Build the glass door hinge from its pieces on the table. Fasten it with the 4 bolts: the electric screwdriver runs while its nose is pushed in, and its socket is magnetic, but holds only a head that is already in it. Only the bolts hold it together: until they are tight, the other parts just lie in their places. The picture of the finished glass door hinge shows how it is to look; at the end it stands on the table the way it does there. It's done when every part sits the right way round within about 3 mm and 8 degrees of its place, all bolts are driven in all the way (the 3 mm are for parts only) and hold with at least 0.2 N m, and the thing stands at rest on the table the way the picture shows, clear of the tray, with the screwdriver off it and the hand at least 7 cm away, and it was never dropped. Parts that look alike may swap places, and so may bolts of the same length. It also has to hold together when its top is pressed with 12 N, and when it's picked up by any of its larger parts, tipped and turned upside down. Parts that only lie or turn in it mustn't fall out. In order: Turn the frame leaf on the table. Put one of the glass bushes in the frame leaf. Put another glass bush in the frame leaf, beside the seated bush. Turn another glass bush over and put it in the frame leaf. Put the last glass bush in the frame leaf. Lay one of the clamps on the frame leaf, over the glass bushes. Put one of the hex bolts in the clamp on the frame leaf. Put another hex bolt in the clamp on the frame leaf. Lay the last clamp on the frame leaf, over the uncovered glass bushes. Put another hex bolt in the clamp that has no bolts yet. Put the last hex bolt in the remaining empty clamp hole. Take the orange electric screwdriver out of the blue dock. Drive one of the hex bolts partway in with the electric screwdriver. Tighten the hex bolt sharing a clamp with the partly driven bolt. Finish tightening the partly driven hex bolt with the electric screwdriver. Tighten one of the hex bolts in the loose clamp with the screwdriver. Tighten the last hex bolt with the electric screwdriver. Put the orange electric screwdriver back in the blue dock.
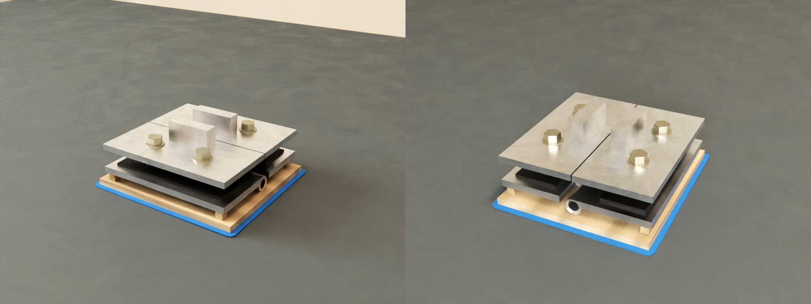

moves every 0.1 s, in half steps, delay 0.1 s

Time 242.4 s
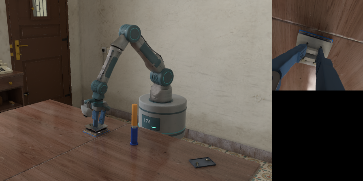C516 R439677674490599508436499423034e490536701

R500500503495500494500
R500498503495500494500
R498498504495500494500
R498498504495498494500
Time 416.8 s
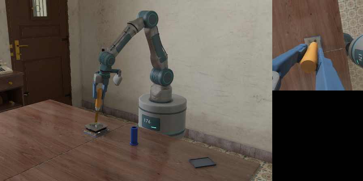C516 R447635683485598513591509540032e517515722

R501504503
hold
hold
hold
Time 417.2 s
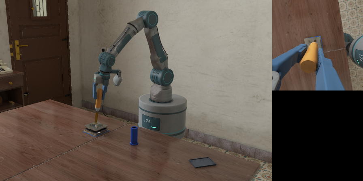C516 R447636683484598513591509540032e517515721

hold
hold
hold
R501502503
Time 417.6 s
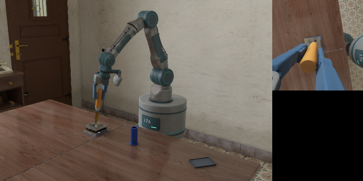C516 R447636683484598513591509540032e517515721

hold
hold
hold
hold
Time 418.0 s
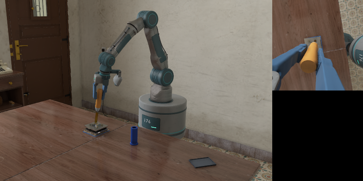C516 R447636683484598513591509540032e517515721

hold
hold
hold
hold
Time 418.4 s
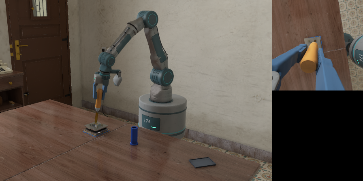C516 R447636683484598513591509540032e517515721

hold
hold
R501504503
hold
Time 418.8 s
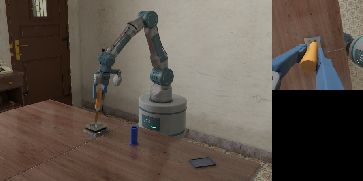C516 R447636683484598513591509540032e517515721

hold
hold
hold
hold
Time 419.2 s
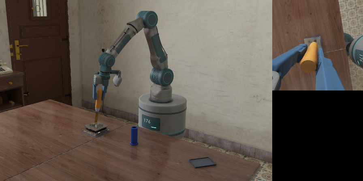C516 R447637684485598513591509540032e517515721

hold
hold
hold
hold
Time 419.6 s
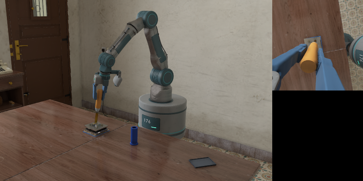C516 R447637684484598513591509540032e517515721

hold
hold
hold
hold
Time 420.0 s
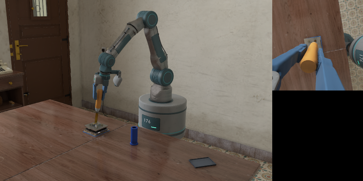C516 R447637684484598513591509540032e517515721

hold
hold
R499498502499500497500
R496498505497500497500
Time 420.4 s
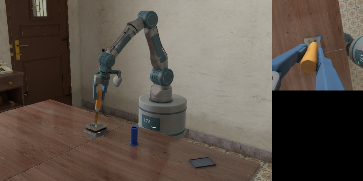C516 R447637684484598513591509540032e517515721

R494496508495502496500
R493498510495502496500
R492498510496500494500
R492498510496500494500
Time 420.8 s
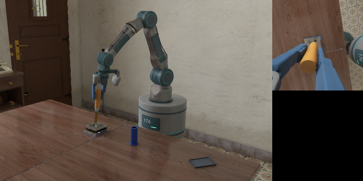C516 R445636685488599510592507539032e515516722

R494498508496500494500
R494498508496500494500
R494498508496500494500
R493498510496500494500
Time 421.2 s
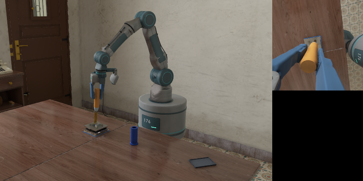C516 R443636687492599507592505539032e513516723

R493498510495500496500
R493498510495500496500
R493498510496500494500
R493498510498500495500
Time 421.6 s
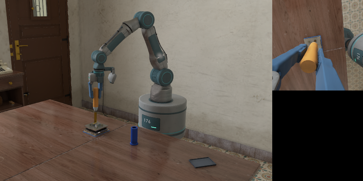C516 R441636688496600503592502539032e511516724

R497500507499500497500
R500498504
hold
hold
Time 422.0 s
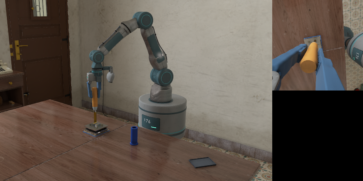C516 R440635690499600500592501539032e510517725

hold
hold
hold
hold
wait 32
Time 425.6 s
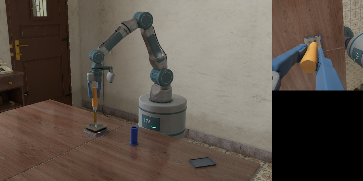C516 R440635690499600500592501539032e510517725

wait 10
R502502501
R502504501
R502506501
hold
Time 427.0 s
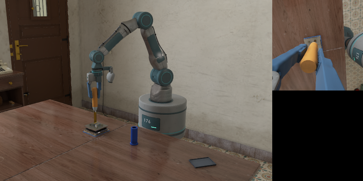C516 R440636690499600500592501539032e510517725

R501504503
R501504503
hold
R502506501
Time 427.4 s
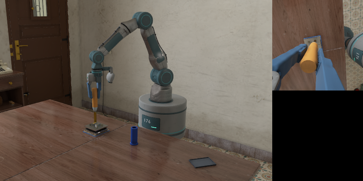C516 R440636690499600500592500539032e509517725

hold
hold
R503504503
R503506503
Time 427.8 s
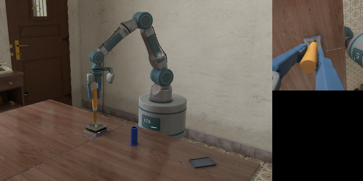C516 R440637689499600501592500539032e509517725

hold
hold
hold
R502506501
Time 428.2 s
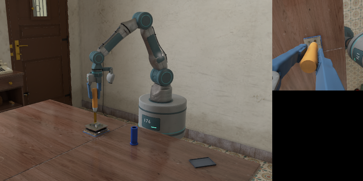C516 R440637690499600500592501539032e509517725

hold
hold
hold
R501506503
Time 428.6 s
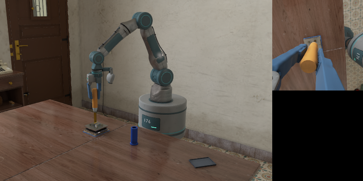C516 R440637689499600501592500539032e509517724

hold
hold
hold
R503506503
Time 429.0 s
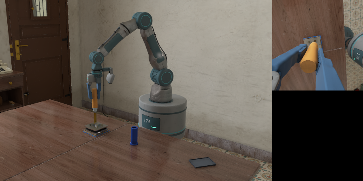C516 R440637690499600500592500539032e509517724

hold
hold
hold
R502506501
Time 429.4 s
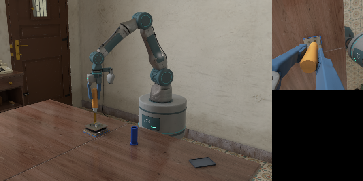C516 R440638690499600500592501539032e509517725

hold
hold
hold
hold
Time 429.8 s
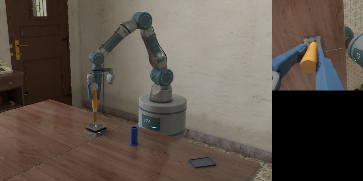C516 R440638689499600501592500539032e508517724

hold
hold
hold
hold
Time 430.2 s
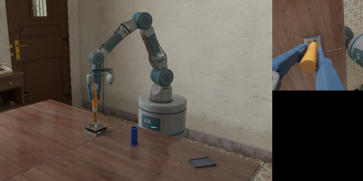C516 R440638689499600501592500539032e508517724

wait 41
R503500503
R504488502
R501476498
R496462494
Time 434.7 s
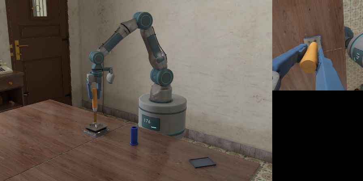C516 R440637689499600501592500539032e509517725

R486456481
R473472462
R469494456
R480510470
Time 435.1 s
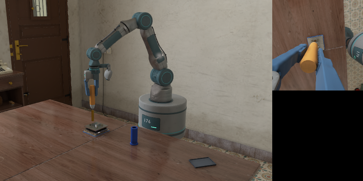C516 R435631683499600502592500539032e507519722

R496512489
hold
R502496501
hold
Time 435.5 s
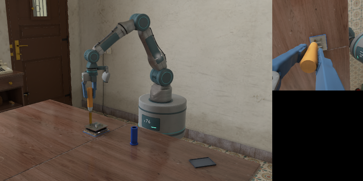C516 R434633681499600501592500539032e505520721

hold
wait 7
R504496502
R504502502
R502506501
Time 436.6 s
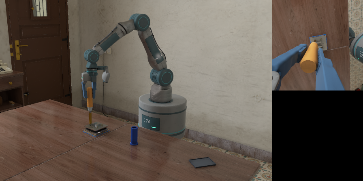C516 R434633681499600501592500539032e505520721

R503508499
R503508499
R504510502
hold
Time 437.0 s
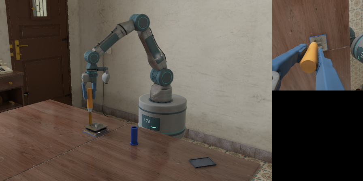C516 R434635681499600501592501539032e504520720

hold
R504506502
R503502499
R503504499500500500500
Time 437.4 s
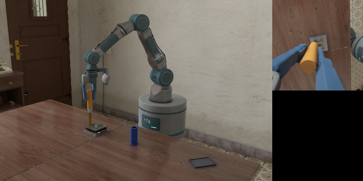C516 R433636681499600501592501539032e504520720

hold
R502506501
hold
R504506500
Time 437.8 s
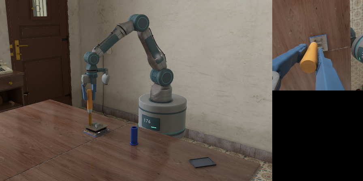C516 R433637681499600501592501539032e503521720

R504506500
hold
R502506501
hold
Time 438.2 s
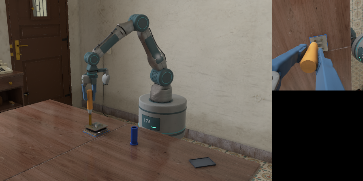C516 R433637681499600501592501539032e503521720

hold
R504506500
hold
R503506499
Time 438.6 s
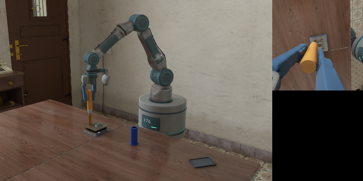C516 R433637681499600501592501539032e503521719

R502506501
hold
R504506502
hold
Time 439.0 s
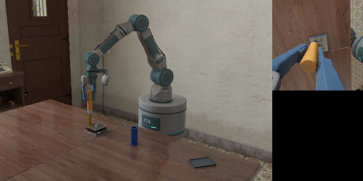C516 R433638681499600501592501539032e503521719

R504506500
R503506499
R503508499
hold
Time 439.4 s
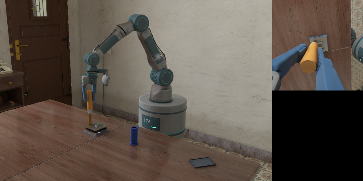C516 R433638681499600501592501540032e503521719

hold
R504506502
hold
hold
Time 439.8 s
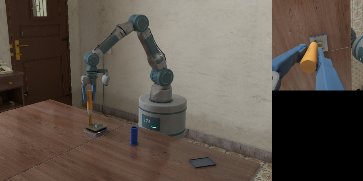C516 R433638681499600501592501539032e503521719

hold
hold
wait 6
R504502500
R504494502
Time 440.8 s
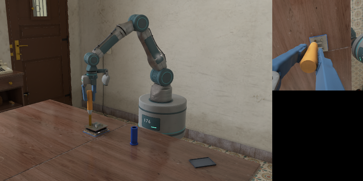C516 R433638681499600501592501539032e503521719

R504482500
R505470498
R515462489
R539470471
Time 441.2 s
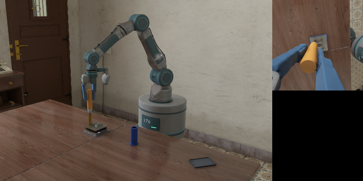C516 R434634681499600501592500539032e506520720

R556486456
R556494456
R542496468
R524502484
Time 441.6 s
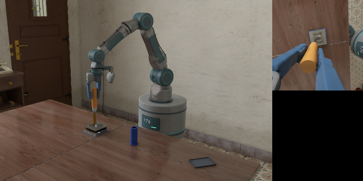C516 R443632673498600501592501539032e510518719

R509506495
R503502499
hold
hold
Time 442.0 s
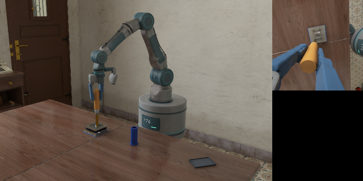C516 R445633671499600501592501539032e511518718

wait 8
R501496503
hold
hold
hold
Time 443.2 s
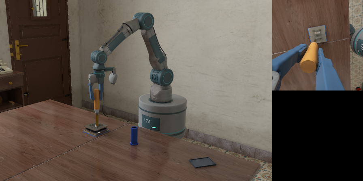C516 R445633671499600501592501539032e511518718

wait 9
R504498502
R504502502
R502506501
R502508501
R502510501
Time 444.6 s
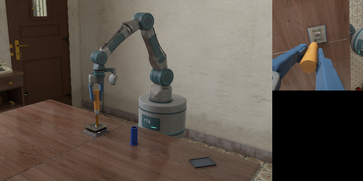C516 R445634671499600501592501539032e510518718

hold
hold
R502504501
R504502502
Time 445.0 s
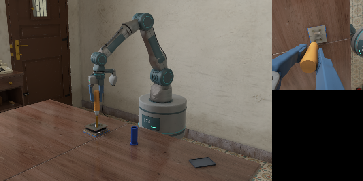C516 R445636671499600501592501539032e510519717

R504504502
R502504501
R502506501
hold
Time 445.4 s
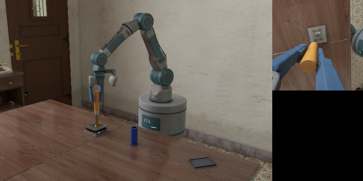C516 R445636671499600501592501539032e510519717

hold
R504506502
hold
hold
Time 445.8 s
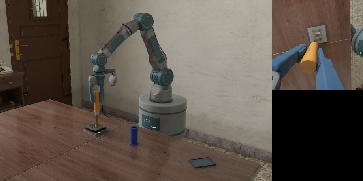C516 R445636671499600501592501539032e509519717

R502504501
R502506501
hold
R504506502
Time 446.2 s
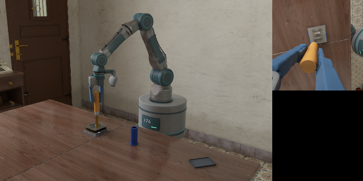C516 R445637671499600501592501539032e509519717

R504506502
hold
R502506501
hold
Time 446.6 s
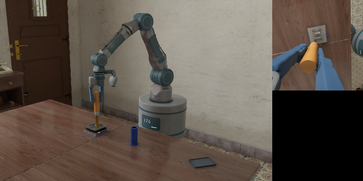C516 R445637671499600501592501539032e509519717

hold
R504506502
hold
R504506502
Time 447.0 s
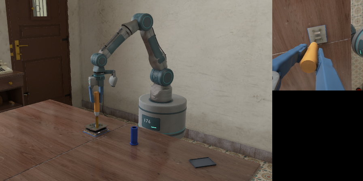C516 R445637671499600501592501539032e509519717

R502506501
R502506501
R502506501
R504508502
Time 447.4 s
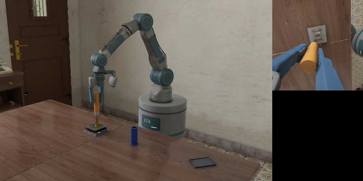C516 R445638671499600501592501539032e509519717

hold
hold
R502506501
hold
